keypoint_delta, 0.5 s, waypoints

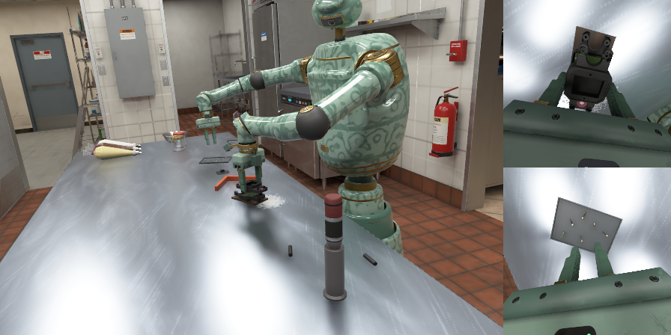R -232 389 1810, 8 98 -19, -92 0 -39, 24. L -34 424 1218, 1 100 0, 70 -1 71, 65. Base. Camera 480, -2 28 96, 100 8 0

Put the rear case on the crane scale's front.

R500500500 L490515510492501492505499507
